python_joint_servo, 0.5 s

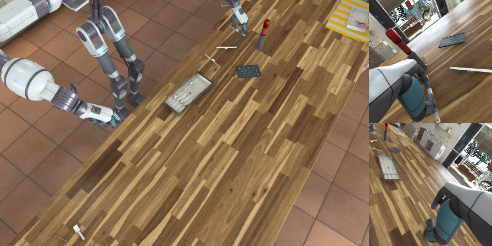R joints 70 96 -65 104 109 -44 -30, 558 -581 283, 0 0 -100, 86 51 0, 17, tips 25 32 133, 26 85 135, 9 55 93. L joints 21 63 -15 93 60 -45 3, 637 555 46, -1 0 -100, -99 13 0, 5, tips 24 -39 133, 27 -73 135, 9 -56 79. Torso joints 522. Base. Camera 1247 -948 1469, -29 42 -86, 82 57 0
right.servo_j([1.228, 1.674, -1.136, 1.820, 1.897, -0.775, -0.532])
right.gripper.move(0.017)
right.move_thumb(0.025, 0.032, 0.133)
right.move_index(0.026, 0.085, 0.135)
right.move_middle(0.009, 0.055, 0.093)
left.servo_j([0.368, 1.093, -0.270, 1.617, 1.050, -0.787, 0.055])
left.gripper.move(0.005)
left.move_thumb(0.024, -0.039, 0.133)
left.move_index(0.027, -0.073, 0.135)
left.move_middle(0.009, -0.056, 0.079)
torso.move(0.522)
base.move(0.000, 0.000, 0.000)

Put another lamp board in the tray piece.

right.move_middle(0.009, 0.054, 0.093)
left.servo_j([0.424, 1.162, -0.394, 1.618, 1.078, -0.719, 0.111])
left.gripper.move(0.000)
left.move_thumb(0.025, -0.043, 0.132)
left.move_index(0.028, -0.069, 0.133)
left.move_middle(0.009, -0.055, 0.079)
